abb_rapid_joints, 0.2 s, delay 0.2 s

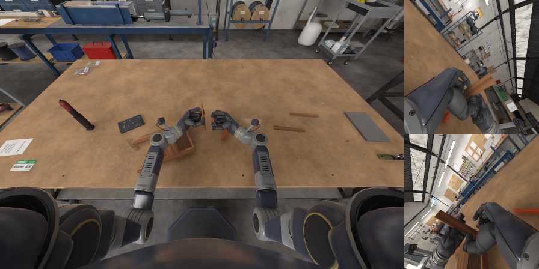R joints 13 11 -9 80 91 -57 2, 529 -39 182, 0 100 1, 100 0 0, 21, tips 17 22 106, 17 73 108, 6 43 74, -10 40 66, -21 39 60. L joints 3 10 -8 82 95 -45 4, 531 -19 207, 3 -99 11, -100 -2 2, 10, tips 17 -30 106, 18 -64 107, 6 -45 63, -10 -43 56, -22 -42 51. Torso joints 579. Base. Head 0 55. Camera 105 0 669, 57 0 -82, 0 -100 0
T_ROB_R: MoveAbsJ [13.1,10.8,-8.7,80.5,90.9,-57.4,1.5], vmax, fine, tool0;
T_ROB_R: g_MoveTo 21.2;
T_ROB_R: Set_thumb [16.6,21.8,106.2];
T_ROB_R: Set_index [16.6,72.6,107.5];
T_ROB_R: Set_middle [6.2,43.5,74.3];
T_ROB_R: Set_ring [-10.0,40.1,65.5];
T_ROB_R: Set_little [-21.3,39.1,59.7];
T_ROB_L: MoveAbsJ [2.6,10.3,-8.5,82.4,95.1,-45.4,3.9], vmax, fine, tool0;
T_ROB_L: g_MoveTo 10.1;
T_ROB_L: Set_thumb [17.1,-29.5,106.1];
T_ROB_L: Set_index [18.3,-64.4,106.8];
T_ROB_L: Set_middle [6.4,-44.9,62.6];
T_ROB_L: Set_ring [-10.5,-43.3,55.7];
T_ROB_L: Set_little [-21.8,-41.9,51.1];
Set_torso [578.9];
Set_base [0.0,0.0,0.0];
Set_head [-0.1,54.9];

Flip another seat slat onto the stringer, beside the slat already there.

T_ROB_R: MoveAbsJ [14.1,11.1,-8.0,80.1,90.9,-59.3,1.4], vmax, fine, tool0;
T_ROB_R: g_MoveTo 21.4;
T_ROB_R: Set_thumb [16.8,22.1,106.5];
T_ROB_R: Set_index [16.4,72.6,107.4];
T_ROB_R: Set_middle [6.2,43.5,74.4];
T_ROB_R: Set_ring [-10.0,39.9,65.4];
T_ROB_R: Set_little [-21.0,39.2,59.2];
T_ROB_L: g_MoveTo 0.0;
T_ROB_L: Set_thumb [18.4,-41.3,101.4];
T_ROB_L: Set_index [19.7,-53.8,102.0];
T_ROB_L: Set_middle [6.4,-44.9,62.5];
T_ROB_L: Set_ring [-10.7,-43.7,55.4];
T_ROB_L: Set_little [-21.1,-41.1,51.4];
